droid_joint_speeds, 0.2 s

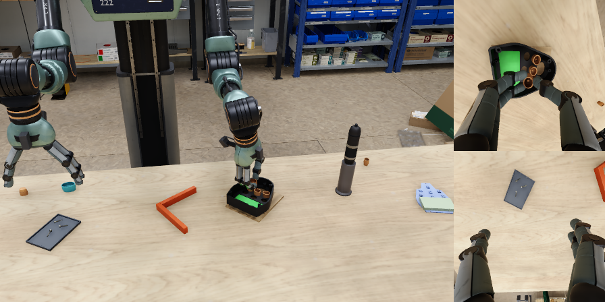R joints 37 -5 75 -4 -111 -88, 594 -199 212, 0 0 -100, 0 100 0, 126, tips 0 -75 146, 12 74 147, -12 74 147. L joints 20 2 76 -9 -106 -47, 482 294 82, -19 18 -96, -69 67 26, 9, tips 0 14 145, 12 -11 146, -12 -13 146. Torso joints 811. Base. Camera 1356 93 720, -84 12 -52, 14 99 0

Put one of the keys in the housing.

[0.01, 0.00, -0.02, 0.00, 0.01, 0.00, 0.00, 0.000, 0.000, 0.000, 0.000, 0.000, 0.000, 0.000, 0.000, 0.000, 0.04, 0.00, -0.07, 0.00, 0.03, 0.00, 1.00, 0.000, 0.000, 0.000, 0.000, 0.000, 0.000, 0.000, 0.000, 0.000, 0.000, 0.000, 0.000, 0.00]
